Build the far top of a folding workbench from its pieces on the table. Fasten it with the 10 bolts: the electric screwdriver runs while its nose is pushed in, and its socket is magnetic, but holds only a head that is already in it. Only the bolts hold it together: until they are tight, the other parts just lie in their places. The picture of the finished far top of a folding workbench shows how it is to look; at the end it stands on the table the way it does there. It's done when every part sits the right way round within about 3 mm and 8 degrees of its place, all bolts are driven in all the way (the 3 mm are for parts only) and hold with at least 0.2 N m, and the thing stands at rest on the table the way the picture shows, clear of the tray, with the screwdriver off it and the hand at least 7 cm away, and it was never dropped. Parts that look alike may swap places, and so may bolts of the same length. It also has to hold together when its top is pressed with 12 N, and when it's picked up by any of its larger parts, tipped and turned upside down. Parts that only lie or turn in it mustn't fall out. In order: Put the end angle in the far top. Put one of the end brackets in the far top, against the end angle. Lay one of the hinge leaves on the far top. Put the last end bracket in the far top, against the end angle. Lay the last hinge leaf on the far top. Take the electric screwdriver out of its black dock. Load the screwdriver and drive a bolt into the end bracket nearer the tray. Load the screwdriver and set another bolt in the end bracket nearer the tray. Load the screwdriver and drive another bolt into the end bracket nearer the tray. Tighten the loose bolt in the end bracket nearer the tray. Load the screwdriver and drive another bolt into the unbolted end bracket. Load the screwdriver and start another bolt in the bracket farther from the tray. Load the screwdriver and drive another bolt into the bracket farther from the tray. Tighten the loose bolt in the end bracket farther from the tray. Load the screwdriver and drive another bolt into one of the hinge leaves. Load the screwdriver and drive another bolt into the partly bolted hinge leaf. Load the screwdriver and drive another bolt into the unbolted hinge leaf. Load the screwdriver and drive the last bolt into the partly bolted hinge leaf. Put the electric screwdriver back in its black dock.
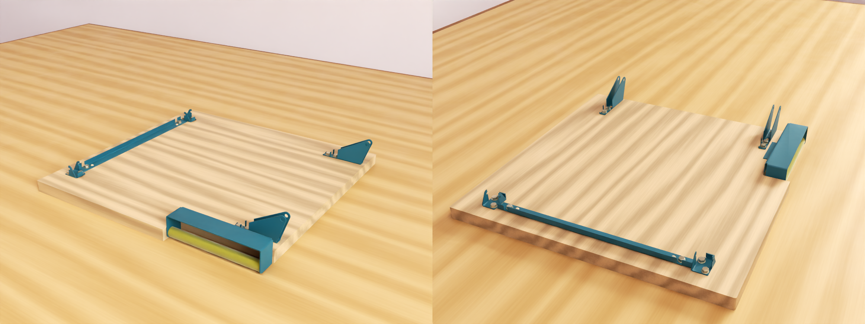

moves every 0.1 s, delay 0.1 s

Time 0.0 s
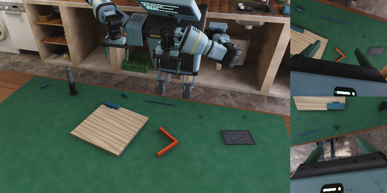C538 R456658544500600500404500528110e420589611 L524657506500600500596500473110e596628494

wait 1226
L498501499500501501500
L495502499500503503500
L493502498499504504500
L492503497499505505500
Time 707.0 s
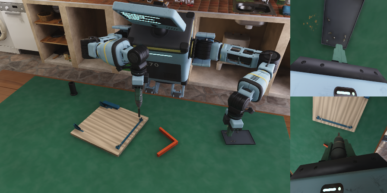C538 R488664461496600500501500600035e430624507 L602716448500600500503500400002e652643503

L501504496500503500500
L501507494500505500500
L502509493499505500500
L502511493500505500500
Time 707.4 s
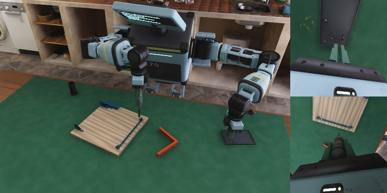C538 R488664461496600500501500600035e430624507 L602718445500600500497500400008e651644502

L502510495
L502508498500501500500
L501506500499501500500
L500505500
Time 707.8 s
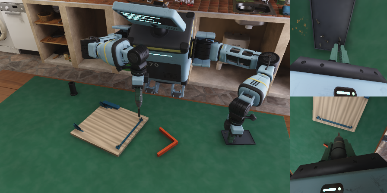C538 R488664461496600500501500600035e430624507 L603722444501600500494500400008e650644500

L499503500
L500502500
L500501500
L500501500
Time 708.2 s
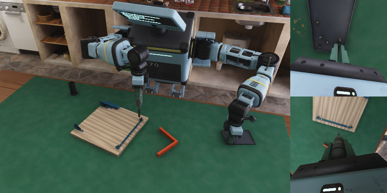C538 R488664461496600500501500600035e430624507 L603724444500600499493499400008e650645500

hold
L500501500500500500492
hold
hold
L500499500
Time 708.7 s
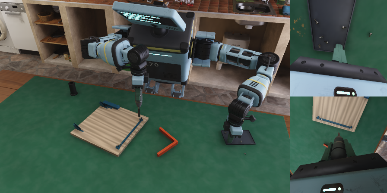C538 R488664461496600500501500600035e430624507 L603724444500600499493499400000e650645500

L501495501
L500500500
hold
hold
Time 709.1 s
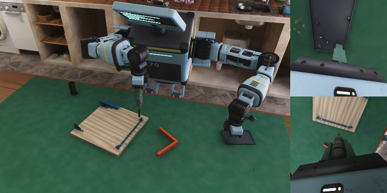C538 R488664461496600500501500600035e430624507 L603724444500600499493499400000e650645500

hold
hold
hold
L500500500500500500514
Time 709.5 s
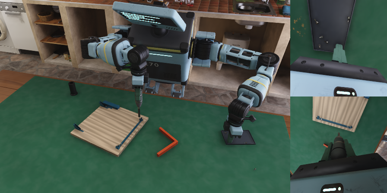C538 R488664461496600500501500600035e430624507 L603724444500600499493499400000e650645500

L500497500500500500509
L500492500
L499485499
L499483500
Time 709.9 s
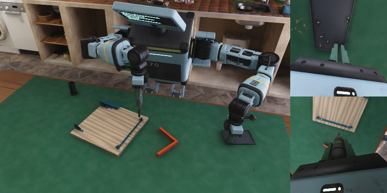C538 R488664461496600500501500600035e430624507 L603720444500600499493499400008e650644501

L500487501
L500492501
L500496500
hold
